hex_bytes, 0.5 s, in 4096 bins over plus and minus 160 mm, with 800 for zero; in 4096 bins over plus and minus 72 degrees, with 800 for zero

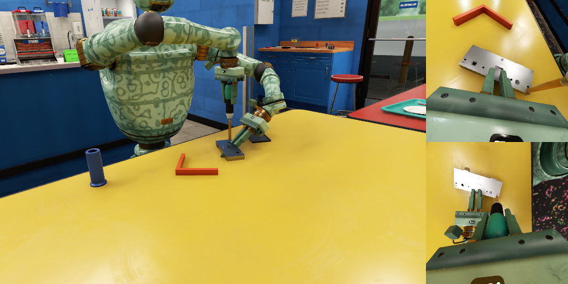R 55 238 1088, 1 100 0, -65 0 76, 34. L 74 380 1013, -71 61 -34, -43 0 90, 12. Base. Camera 411, -1 35 94, 100 3 0

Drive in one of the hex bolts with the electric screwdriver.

8097FC76D800800800C6A800800800800800800E30800800800
